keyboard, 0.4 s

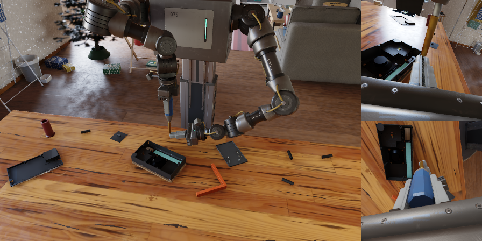R -62 637 893, 0 100 0, 29 0 96, 34. L -51 791 892, -98 17 11, 12 0 99, 2. Base. Camera 892, -1 62 78, 100 2 0

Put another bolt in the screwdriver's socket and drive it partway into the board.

R> d1 q10 x34 L> x2
